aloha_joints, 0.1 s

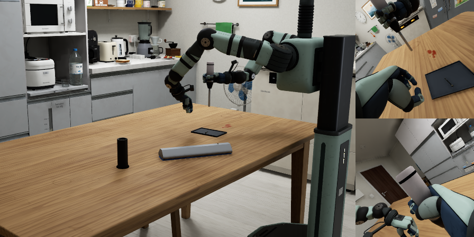R joints 104 16 29 101 -54 23 6, 524 80 1015, -6 100 -1, 100 6 -2, 0, tips 13 43 99, 18 45 104, 4 34 99, -9 40 99. L joints 112 26 7 76 -30 -45 -63, 514 214 856, -28 -10 -96, -37 93 1, 2, tips 15 -29 90, 15 -50 92, 6 -37 62, -8 -34 55. Torso joints 720. Base. Camera -781 1927 1326, 61 -76 -23, -78 -63 1
[1.951, 0.460, 0.115, 1.323, -0.530, -0.782, -1.097, 0.02, 0.015, -0.029, 0.090, 0.015, -0.050, 0.092, 0.006, -0.037, 0.062, -0.008, -0.034, 0.055, 1.816, 0.276, 0.508, 1.757, -0.949, 0.403, 0.101, 0.00, 0.013, 0.043, 0.099, 0.018, 0.045, 0.104, 0.004, 0.034, 0.099, -0.009, 0.040, 0.099, 0.720, 0.000, 0.000, 0.000]

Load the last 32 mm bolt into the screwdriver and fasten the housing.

[1.913, 0.418, 0.117, 1.263, -0.573, -0.883, -1.161, 0.02, 0.014, -0.029, 0.090, 0.015, -0.050, 0.092, 0.006, -0.036, 0.062, -0.008, -0.034, 0.055, 1.862, 0.329, 0.473, 1.834, -0.970, 0.388, 0.066, 0.00, 0.019, 0.067, 0.083, 0.016, 0.021, 0.090, 0.004, 0.036, 0.101, -0.009, 0.038, 0.099, 0.720, 0.000, 0.000, 0.000]
